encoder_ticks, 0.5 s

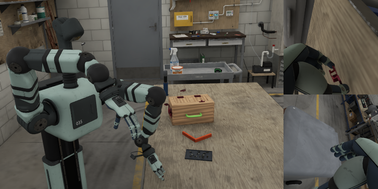R joints 162 15 36 95 44 -30 -14, 530 -141 473, 0 0 -100, 100 0 0, 81, tips 13 -10 103, 18 89 104, 3 89 105, -11 90 102. L joints 99 1 -13 127 -43 69 -79, 383 225 18, 27 37 -89, -81 59 0, 24, tips 13 -14 104, 12 -63 105, 5 -37 58, -9 -34 52. Torso joints 751. Base. Camera 1107 -723 892, -62 71 -34, 77 64 -5
3895,2215,2463,3130,2553,1702,1894,81,13,-10,103,18,89,104,3,89,105,-11,90,102,3174,2060,1905,3498,1556,2834,1153,24,13,-14,104,12,-63,105,5,-37,58,-9,-34,52,751,0,0,2048

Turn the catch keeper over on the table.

3895,2215,2463,3130,2553,1701,1894,81,13,-10,103,18,89,104,3,89,105,-11,90,102,3126,2142,2050,3494,1735,3000,1088,9,14,-18,105,13,-60,105,5,-37,59,-9,-34,52,751,0,0,2048
